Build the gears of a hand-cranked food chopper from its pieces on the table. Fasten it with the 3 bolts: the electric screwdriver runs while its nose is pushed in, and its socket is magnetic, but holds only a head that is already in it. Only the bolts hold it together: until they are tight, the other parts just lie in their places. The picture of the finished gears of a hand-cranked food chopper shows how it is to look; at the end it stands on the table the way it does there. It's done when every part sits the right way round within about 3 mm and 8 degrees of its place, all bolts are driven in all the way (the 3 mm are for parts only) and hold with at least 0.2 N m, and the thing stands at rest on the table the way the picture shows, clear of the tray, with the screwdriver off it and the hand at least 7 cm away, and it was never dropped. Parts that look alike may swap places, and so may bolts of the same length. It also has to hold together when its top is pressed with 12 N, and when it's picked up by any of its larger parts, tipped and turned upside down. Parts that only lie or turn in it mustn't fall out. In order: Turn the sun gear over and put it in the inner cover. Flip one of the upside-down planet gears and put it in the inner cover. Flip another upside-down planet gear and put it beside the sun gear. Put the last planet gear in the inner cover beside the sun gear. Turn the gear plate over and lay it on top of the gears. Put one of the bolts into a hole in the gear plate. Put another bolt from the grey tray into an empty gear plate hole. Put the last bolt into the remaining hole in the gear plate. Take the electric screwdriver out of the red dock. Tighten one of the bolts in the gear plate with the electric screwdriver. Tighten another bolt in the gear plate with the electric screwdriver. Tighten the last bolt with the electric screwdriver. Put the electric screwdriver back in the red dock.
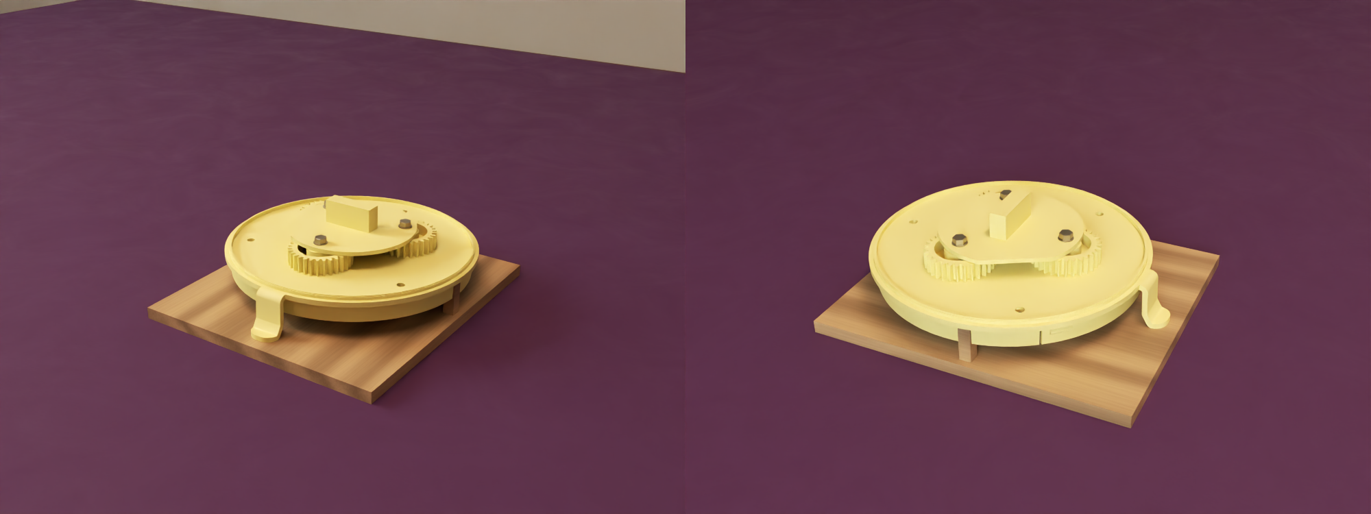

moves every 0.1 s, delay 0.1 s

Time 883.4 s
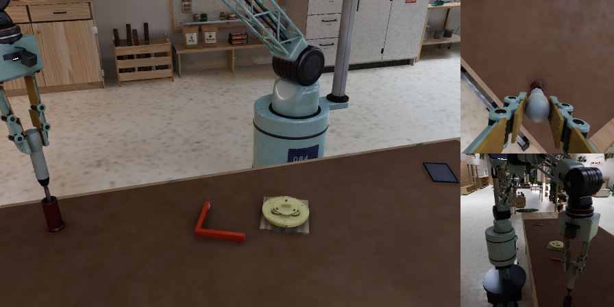C530 R376620468506600497444500417036e461506541

R500508500
R500514500
R500518500
R500520500
R500518501500500501500
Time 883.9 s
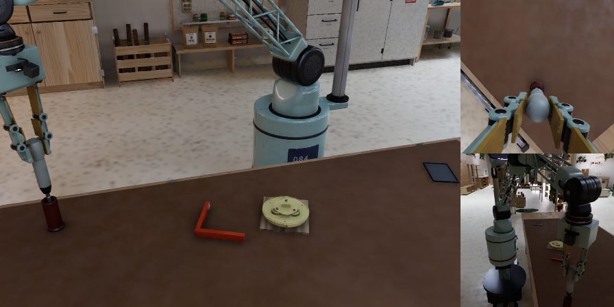C530 R376629468506600497444501417036e460508540

R499514500
R500509500
R500507500
R501505501
R500503500
